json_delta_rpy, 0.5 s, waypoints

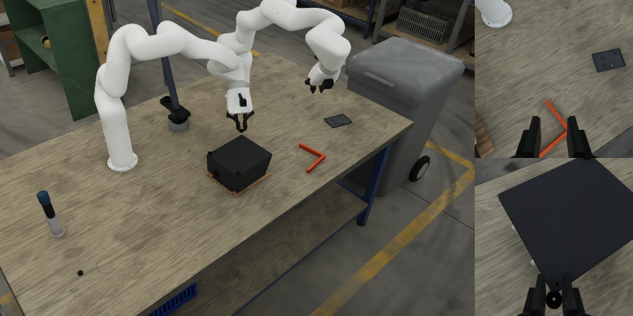R 343 92 156, 56 -32 -76, -49 -87 0, 16. L 522 328 330, -42 26 -87, 51 86 1, 26. Camera 1377 -847 1172, -57 50 -65, 66 75 1

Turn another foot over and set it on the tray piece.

{"right": {"position": {"x": 6.1, "y": -8.4, "z": -5.2}, "rotation": {"roll": -0.1, "pitch": 0.2, "yaw": 0.0}, "grip": 0.12}, "left": {"position": {"x": 0.4, "y": -0.5, "z": -0.3}, "rotation": {"roll": -0.1, "pitch": -0.1, "yaw": -0.1}}}
